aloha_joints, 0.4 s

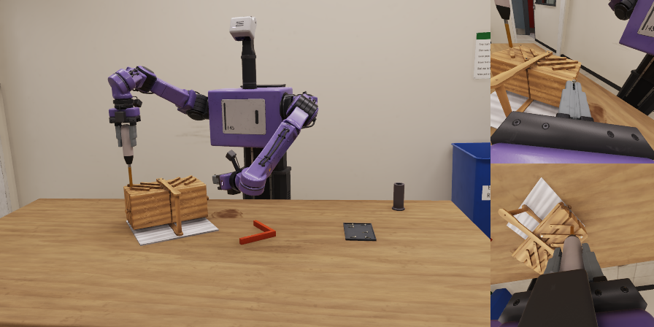R joints 126 31 53 70 -23 -105 46, 599 -240 1071, 1 0 -100, 26 -97 0, 35. L joints 98 18 34 59 65 -111 88, 513 60 938, -49 -86 -15, -87 50 0, 2. Torso joints 728. Base. Camera 1859 765 1324, -89 -39 -21, -40 92 -4
[1.712, 0.320, 0.601, 1.030, 1.141, -1.932, 1.533, 0.02, 2.196, 0.544, 0.932, 1.222, -0.409, -1.830, 0.804, 0.38, 0.728, 0.000, 0.000, 0.000]

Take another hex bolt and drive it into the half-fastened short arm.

[1.711, 0.320, 0.601, 1.028, 1.141, -1.933, 1.534, 0.00, 2.201, 0.540, 0.932, 1.214, -0.397, -1.841, 0.805, 0.01, 0.728, 0.000, 0.000, 0.000]
